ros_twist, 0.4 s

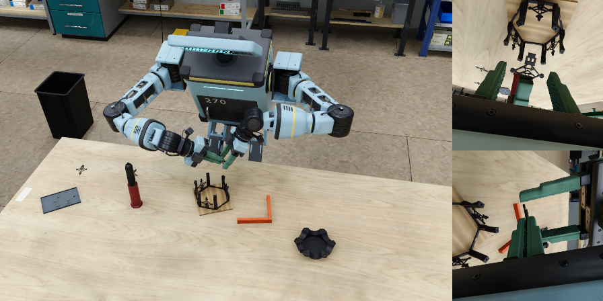R 457 48 953, -30 79 -54, -17 51 84, 2. L 448 69 951, 18 -50 -85, 94 34 0, 60. Base. Camera 1743 414 2098, -75 -20 -64, -23 97 -3

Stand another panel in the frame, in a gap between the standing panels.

right_twist: {linear: {x: 0.000, y: 0.000, z: 0.000}, angular: {x: 0.00, y: 0.00, z: 0.00}}
right_gripper: {position: 0.000}
left_twist: {linear: {x: -0.007, y: 0.017, z: 0.023}, angular: {x: 0.00, y: 0.00, z: 0.00}}
left_gripper: {position: 0.060}
cmd_vel: {linear: {x: 0.000, y: 0.000}, angular: {z: 0.000}}
